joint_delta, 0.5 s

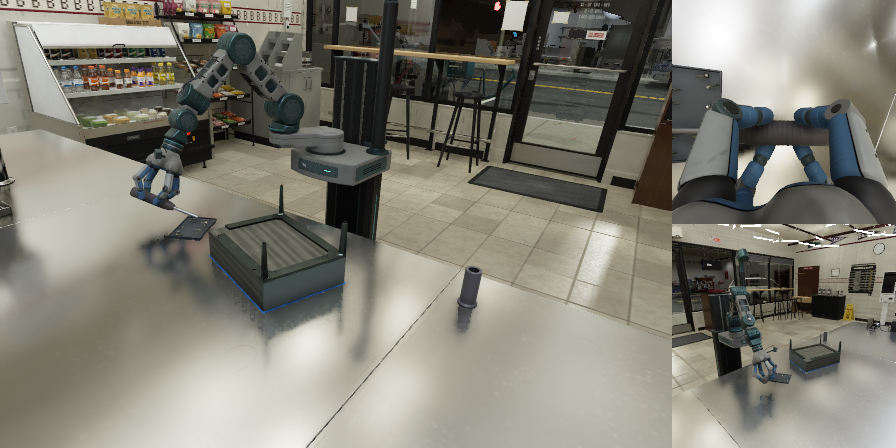R joints 34 -17 34 110 -7 6 86, 691 -204 840, 51 -3 -86, -16 -99 -6, 44, tips 0 -32 155, 31 0 155, 0 31 155, -30 0 155. Torso joints 568. Base. Camera 1423 970 1358, -76 -50 -41, -57 82 5

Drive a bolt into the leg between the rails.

R505506504485490515496485t500521491i466496481m504470484r530496484 B500500500
